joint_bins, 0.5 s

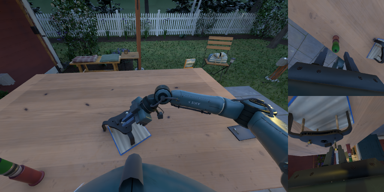R joints 65 33 -77 110 -89 52 -34, 382 53 119, -8 74 -67, -98 -17 -7, 13. L joints 115 103 -87 133 -75 114 -119, 242 406 239, 0 0 -100, 48 -88 0, 52. Torso joints 328. Base. Head -5 41. Camera 113 -7 504, 75 -6 -66, -8 -100 0

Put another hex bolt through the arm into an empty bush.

125 127 126 126 125 126 126 0 128 128 128 128 128 128 128 121 128 128 128 128 128 128
